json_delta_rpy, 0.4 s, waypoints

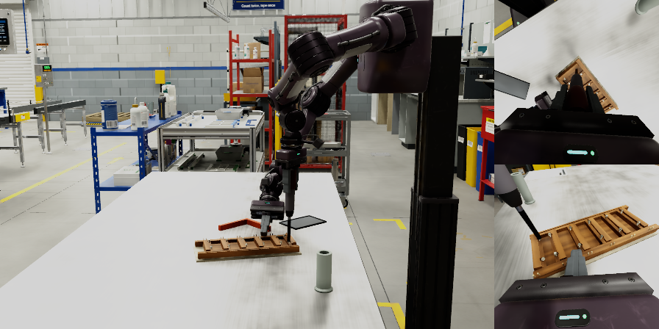R 437 73 800, 8 85 -51, 100 -9 1, 0. L 351 143 964, 2 0 -100, 50 87 1, 35. Base. Camera 343 1708 1336, 9 -98 -19, -100 -9 -1

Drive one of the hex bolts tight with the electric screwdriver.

{"right": {"position": {"x": -1.1, "y": -1.5, "z": -4.8}, "rotation": {"roll": -0.8, "pitch": 0.3, "yaw": -0.1}}, "left": {"position": {"x": -2.7, "y": 0.6, "z": -6.5}, "rotation": {"roll": -0.4, "pitch": 0.9, "yaw": 0.0}, "grip": 0.00}, "base": {"forward": 0.0, "left": 0.1, "turn_left": 0.0}}
